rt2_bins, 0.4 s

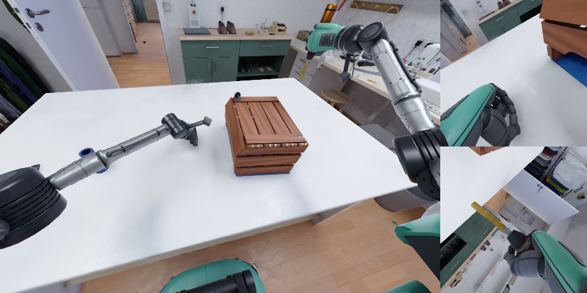R 746 -541 1113, 87 -49 -12, 47 87 -14, 0, tips 34 64 102, 20 39 66, 6 37 66, -9 34 62, -22 32 59. L 635 -45 758, -2 -22 -97, -100 9 0, 0, tips 17 -40 106, 19 -52 108, 7 -44 66, -10 -41 59, -21 -40 53. Base. Head -14 37. Camera 163 -21 1243, 65 -19 -74, -23 -97 4

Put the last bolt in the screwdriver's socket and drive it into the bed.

0 128 128 128 128 128 128 255 128 128 128 128 128 128 128 128 128 128 128 128 128 128 128 128 128 128 128 128 128 255 128 128 128 128 128 128 128 127 128 128 127 127 128 128 128 128 128 128 128 128
